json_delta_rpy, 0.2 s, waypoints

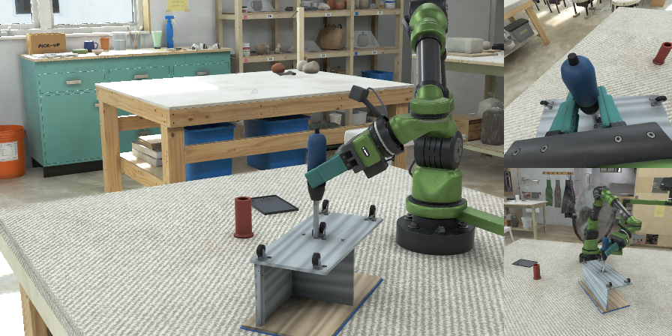R 409 140 240, 57 -63 -53, -74 -67 0, 32. Camera 1087 1149 540, -46 -85 -23, -88 48 -2

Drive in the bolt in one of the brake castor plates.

{"arm": {"position": {"x": -0.5, "y": -0.6, "z": -3.6}, "rotation": {"roll": 0.4, "pitch": 0.3, "yaw": 0.1}, "grip": 0.00}}
